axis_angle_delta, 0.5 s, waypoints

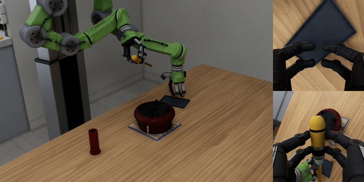R 387 14 287, 63 -39 -67, -78 -33 -54, 22, tips 18 -20 145, 18 18 144, -18 18 144, -18 -20 145. L 508 197 35, 0 0 -100, -74 67 0, 10, tips 18 13 130, 18 -13 130, -18 -13 130, -18 13 131. Base. Camera 1258 -1321 883, -50 75 -43, 84 54 -4

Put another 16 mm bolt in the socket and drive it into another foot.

right position: 9.5 -3.6 1.4; rotation: -0.90 -0.22 0.38 32.9; gripper: 0.7; thumb: 0.0 2.7 -1.3; index: -0.2 -3.6 -2.0; middle: -0.2 -3.7 -2.1; ring: -0.2 4.0 -2.4
left position: 0.0 0.0 0.0; gripper: 1.0; thumb: 0.0 0.0 0.0; index: 0.0 0.0 0.0; middle: 0.0 0.0 0.0; ring: 0.0 0.1 0.0
base: 0.0 0.0 0.0
